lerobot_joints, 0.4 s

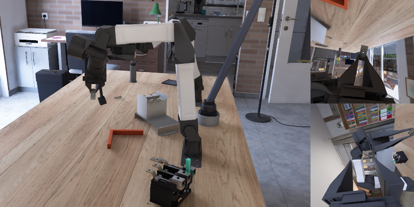R joints 45 19 94 -31 45 -83, 406 171 1104, -1 99 10, -2 10 -99, 60. L joints -9 7 87 66 43 -70, 432 259 956, 34 -69 -64, 92 38 9, 16. Camera 65 1336 1302, 12 -94 -33, -99 -14 3
{"right_j1.pos": 44.8, "right_j2.pos": 18.8, "right_j3.pos": 93.8, "right_j4.pos": -31.2, "right_j5.pos": 44.8, "right_j6.pos": -82.8, "right_grip.pos": 81, "left_j1.pos": -8.6, "left_j2.pos": 7.0, "left_j3.pos": 87.3, "left_j4.pos": 65.7, "left_j5.pos": 43.1, "left_j6.pos": -69.8, "left_grip.pos": 22}

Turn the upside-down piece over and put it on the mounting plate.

{"right_j1.pos": 40.4, "right_j2.pos": 28.2, "right_j3.pos": 104.5, "right_j4.pos": -58.7, "right_j5.pos": 38.0, "right_j6.pos": -85.3, "right_grip.pos": 81, "left_j1.pos": -2.6, "left_j2.pos": 0.2, "left_j3.pos": 93.0, "left_j4.pos": 63.0, "left_j5.pos": 35.6, "left_j6.pos": -76.6, "left_grip.pos": 9}
